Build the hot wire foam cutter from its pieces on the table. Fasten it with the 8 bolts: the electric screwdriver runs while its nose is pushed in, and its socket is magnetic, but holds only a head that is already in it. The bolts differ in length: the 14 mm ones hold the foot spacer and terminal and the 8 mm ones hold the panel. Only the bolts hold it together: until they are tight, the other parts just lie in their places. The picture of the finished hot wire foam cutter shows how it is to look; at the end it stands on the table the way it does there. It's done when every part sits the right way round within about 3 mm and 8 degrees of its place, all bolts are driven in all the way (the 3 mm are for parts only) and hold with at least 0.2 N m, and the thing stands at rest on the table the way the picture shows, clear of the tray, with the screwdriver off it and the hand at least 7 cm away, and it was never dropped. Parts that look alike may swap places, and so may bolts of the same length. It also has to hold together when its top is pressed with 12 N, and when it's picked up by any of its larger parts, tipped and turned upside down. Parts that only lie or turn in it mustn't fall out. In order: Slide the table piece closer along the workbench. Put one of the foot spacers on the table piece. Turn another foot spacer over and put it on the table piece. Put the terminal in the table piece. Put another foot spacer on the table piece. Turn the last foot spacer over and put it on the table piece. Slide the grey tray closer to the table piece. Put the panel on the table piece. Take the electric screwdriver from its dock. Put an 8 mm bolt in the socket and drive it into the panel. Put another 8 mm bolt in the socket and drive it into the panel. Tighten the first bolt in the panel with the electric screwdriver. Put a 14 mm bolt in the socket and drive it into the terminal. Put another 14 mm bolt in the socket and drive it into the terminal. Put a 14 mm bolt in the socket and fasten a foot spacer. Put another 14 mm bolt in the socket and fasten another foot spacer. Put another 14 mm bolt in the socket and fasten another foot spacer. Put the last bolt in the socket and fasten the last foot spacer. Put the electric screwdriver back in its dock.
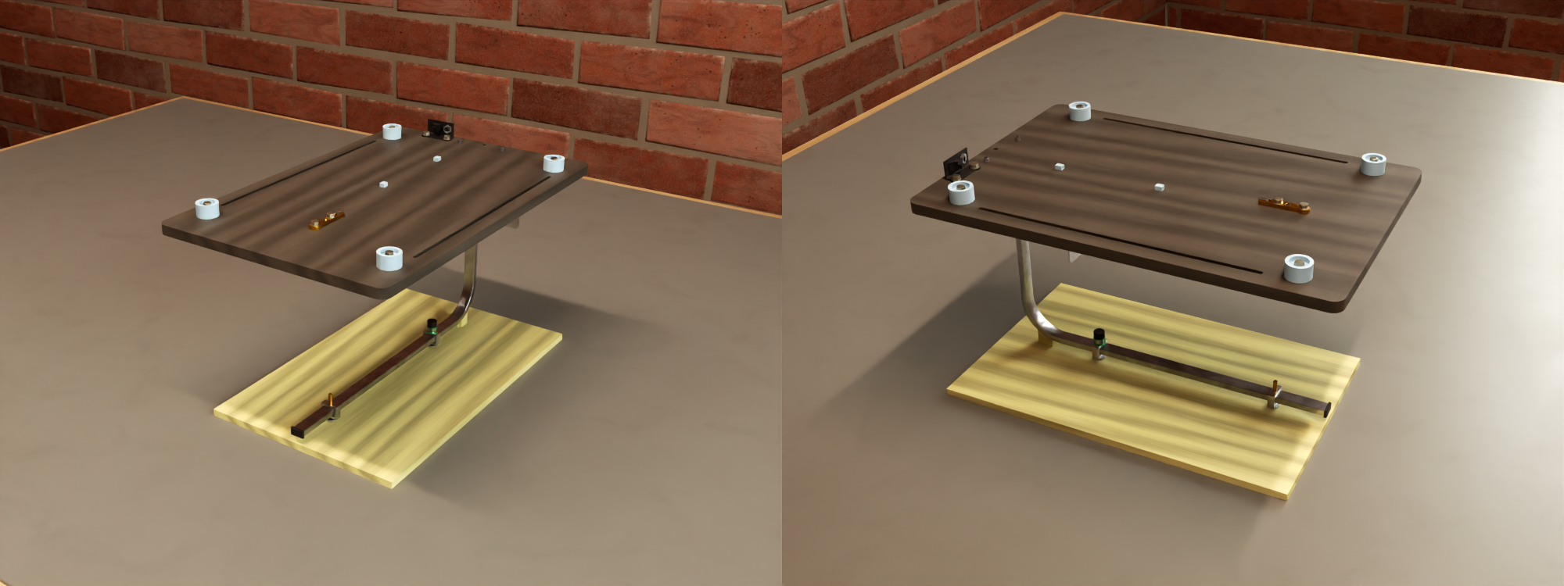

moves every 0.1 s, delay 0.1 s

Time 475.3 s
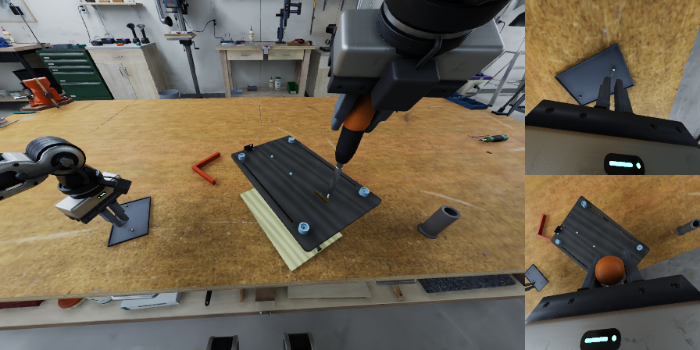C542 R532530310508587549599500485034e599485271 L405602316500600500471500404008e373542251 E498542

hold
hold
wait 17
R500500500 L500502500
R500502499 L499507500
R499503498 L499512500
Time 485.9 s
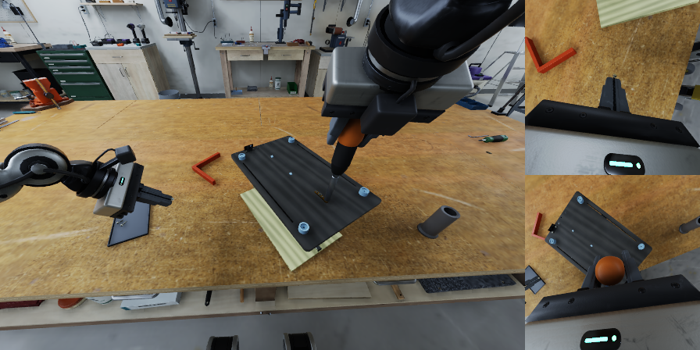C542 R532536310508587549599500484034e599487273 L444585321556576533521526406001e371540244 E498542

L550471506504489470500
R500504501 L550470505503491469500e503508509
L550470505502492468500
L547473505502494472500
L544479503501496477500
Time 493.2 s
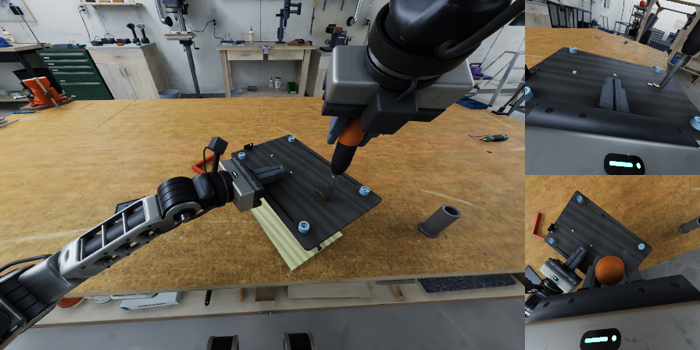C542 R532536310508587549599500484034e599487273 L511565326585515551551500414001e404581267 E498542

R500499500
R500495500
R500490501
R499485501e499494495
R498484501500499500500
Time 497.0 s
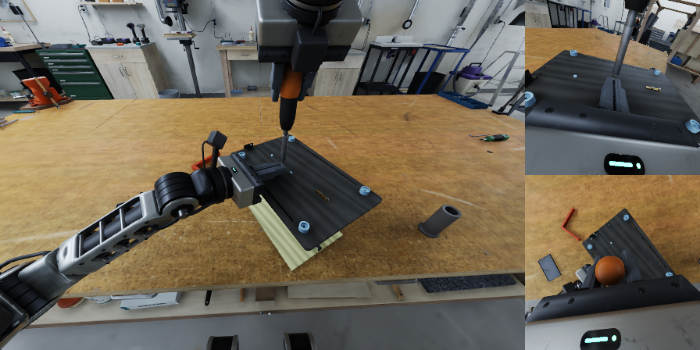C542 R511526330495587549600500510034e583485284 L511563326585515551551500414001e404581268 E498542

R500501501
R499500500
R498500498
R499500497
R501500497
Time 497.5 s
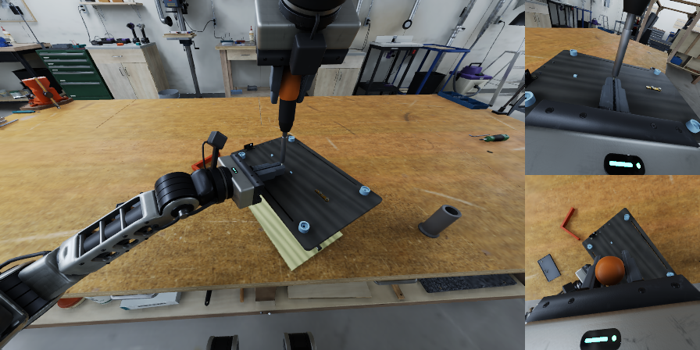C542 R510527330495587549600500510034e582485285 L511563326585515551551500414001e404581268 E498542

R503500499 L500499500
R503500501
R502500503
R500500503
R499502501
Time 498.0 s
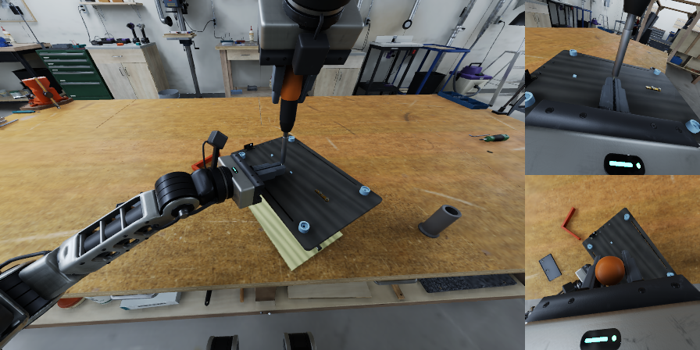C542 R511527330494587549599501510034e583485284 L511563326585516551551500414001e404581268 E498542

R500504499
R500506498
R500506499
R500506500 L500497500502500497500
L500496500503500494500
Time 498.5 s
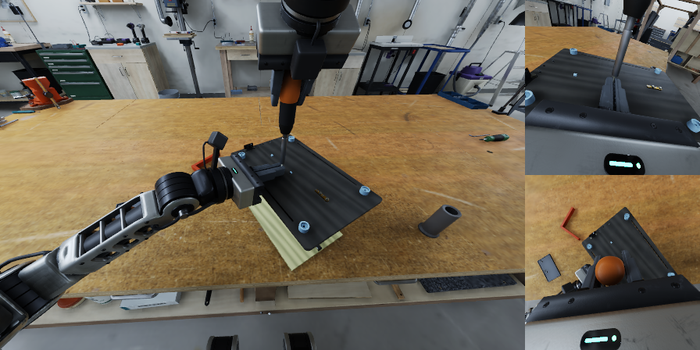C542 R510528330495587549600501510034e583485285 L511564326585516551551500414001e404580268 E498542

L500496500504500492500
L500496500505500492500
R500504499 L501497500505500493500
R500503499 L501498500504499494500
R500500499
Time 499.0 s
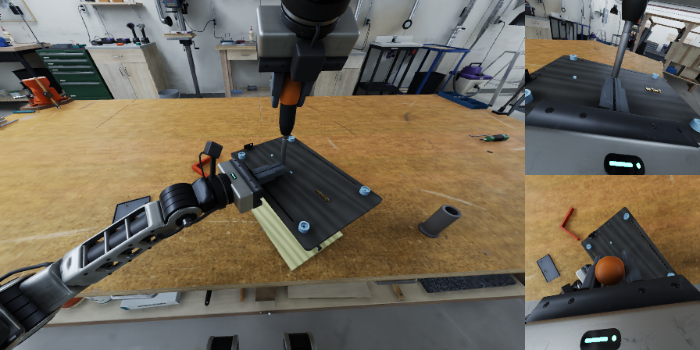C542 R511528330495587550600500510034e583486285 L511563327586503551551500414001e404584264 E498542

R500497499 L500497500501500498500
hold
hold
hold
hold
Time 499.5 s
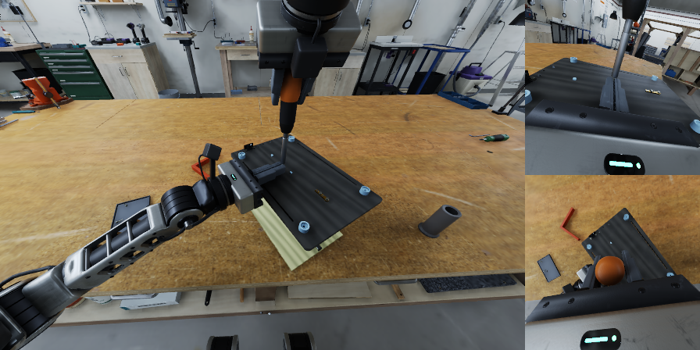C542 R511527330495587550600500510034e583485285 L511563327586500552552500414001e405585263 E498542

hold
R500498499
R500493499
R500489499 L500500500
R499489500
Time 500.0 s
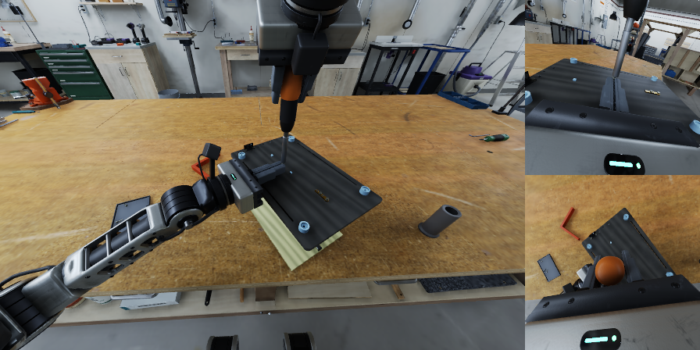C542 R511526330495587549600500510034e583485284 L511562327586500552552500414001e405585263 E498542

R499489500e498494496
R500488500
R500489500
hold
L500501500
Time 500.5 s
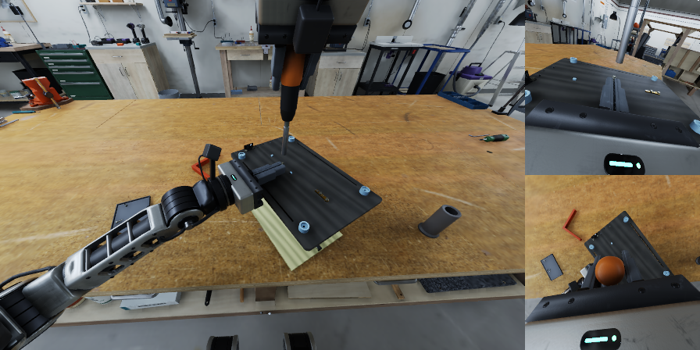C542 R511521330495587549600500510034e582483283 L511563327586500552552500414001e405585263 E498542

hold
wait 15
R500503500
R501510501
R501514501
R501512500
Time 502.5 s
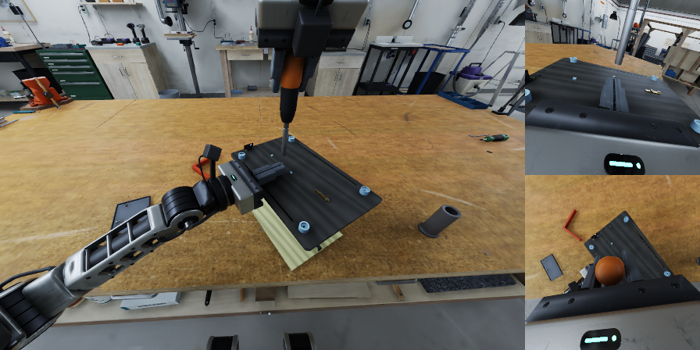C542 R511523330495587549600500510034e582484284 L511563327586500552552500414001e405585263 E498542

R500509500
R500507500
R499504500
R499502500
R499502500
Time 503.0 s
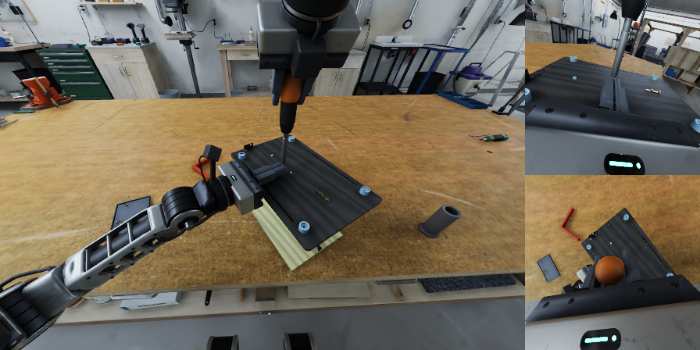C542 R511528331495587549600500510034e583485285 L511563327586500552552500414001e405585263 E498542

R499502498
R500501497
R502500498
R503501500
R502501503 L500498500
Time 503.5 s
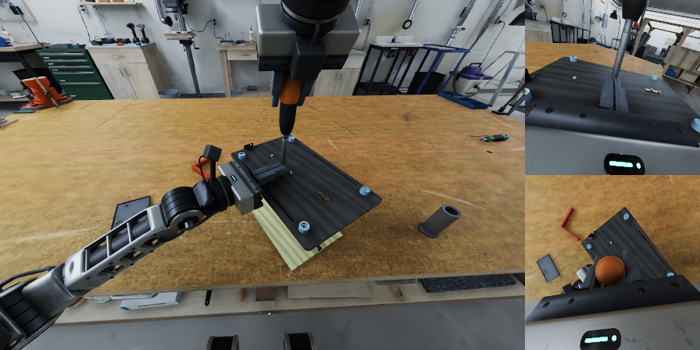C542 R511528330495587550600500510034e583485285 L511563326586500552552500414001e405585263 E498542

R500501503
R498501502
R498502500
R500503500
R501505499
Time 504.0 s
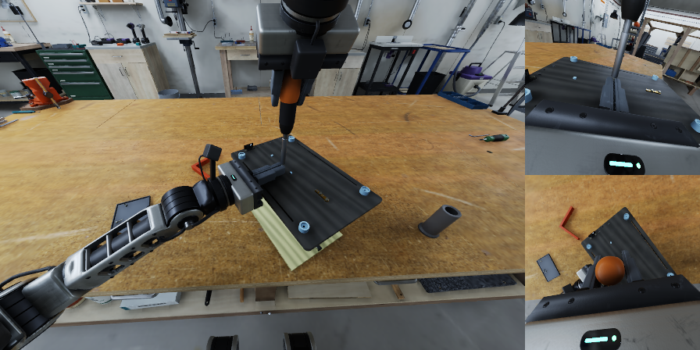C542 R511528331495587549600500510034e583486285 L511563327586501552552500414001e405585263 E498542

R501505500
R500505500
R500505501
hold
hold
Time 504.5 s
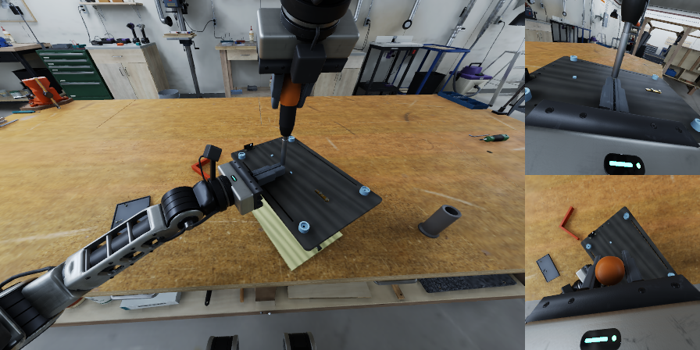C542 R511529330495587549600500510034e583486285 L511564327586501552552500414001e405585263 E498542

hold
hold
R500502500
R500499500
R500499500
hold
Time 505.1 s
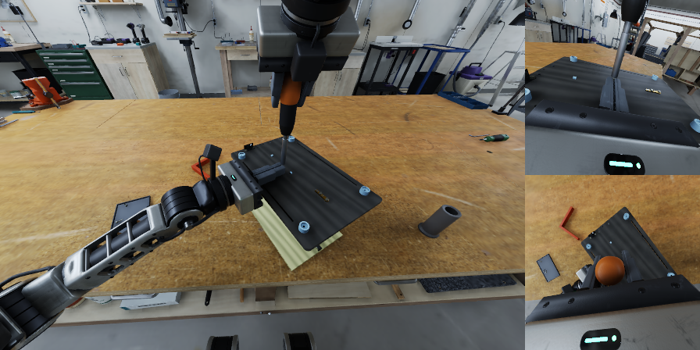C542 R511528330495587549600500510034e583486285 L511563326586501552552500414001e405585263 E498542

R500502501
hold
hold
hold
hold
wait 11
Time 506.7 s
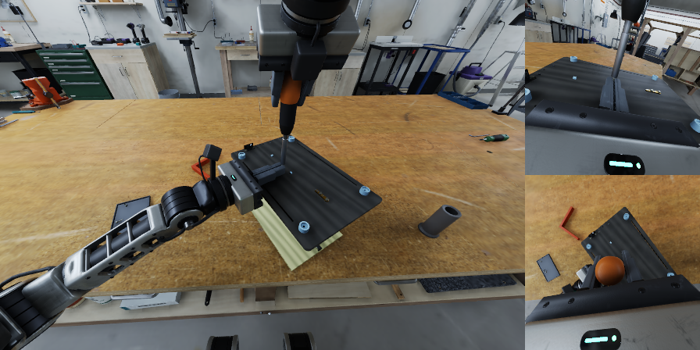C542 R511528330495587549600500510034e583486285 L511563327586501552552500414001e405585263 E498542

hold
hold
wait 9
L500498500501500499514
L500499500501500499511
hold
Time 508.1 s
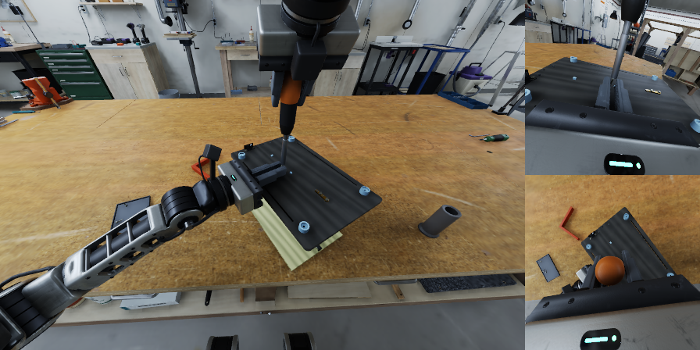C542 R511529330495587549600500510034e583486285 L511562326586499552552500414015e405585263 E498542

R500496500 L497503498
R500491500 L493502496499500501500
R495488502 L484500494495500500500
R488488507e486493501 L475498493490500499500e474482492
R477493514 L466494495481499498500
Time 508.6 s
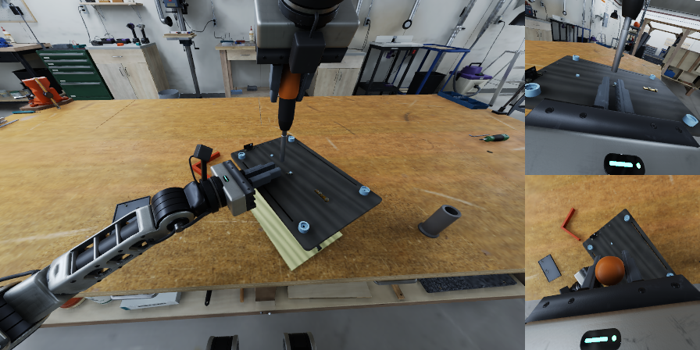C542 R509526331495587549600500510034e582485285 L506563325586502552552496414012e401583261 E498542

R467499520 L460491499471497497500
R460505524 L457491502464495497500e466461495
R459507525 L454492503461493497500
R465506521 L451494503461491497500
R474504516 L451499502461489497503
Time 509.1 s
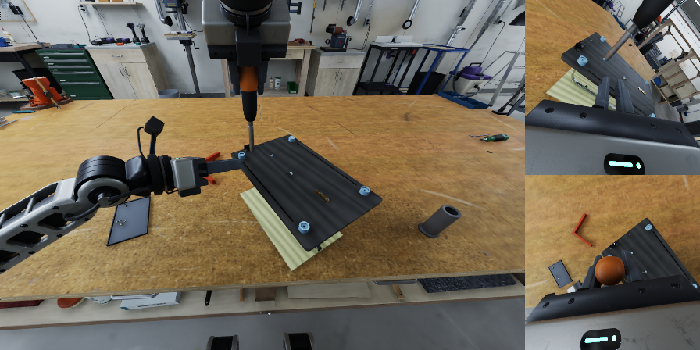C542 R491527343495587549600500510034e564485291 L484558325582528550557448437012e384566257 E498542

R485502510 L450502502462486497500
R494500504 L450504502462483498494
R499499501 L449504502463481499500
L449503502464480499500
L449503502466478500500
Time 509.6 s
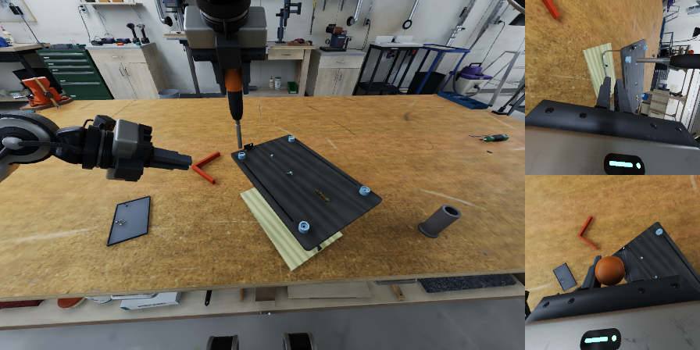C542 R485528346495587549600500510034e555487293 L457560326569558543563422503008e375549250 E498542

L449504502467475501500
L449506502469473502500
L449507503470472504500
L454514502471470505500
L460525502473469505500
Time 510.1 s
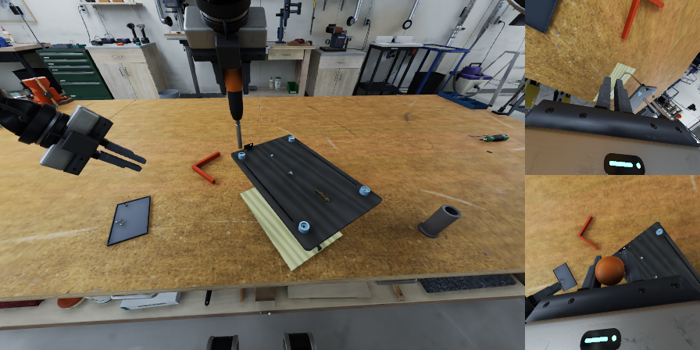C542 R485528346495587549600500510034e555487293 L429562327550581530545446571008e373542249 E498542

L466535501475467506500
L471542500477466508500
L474545499479465510500
L474546499481464511500
L474545499484463511500
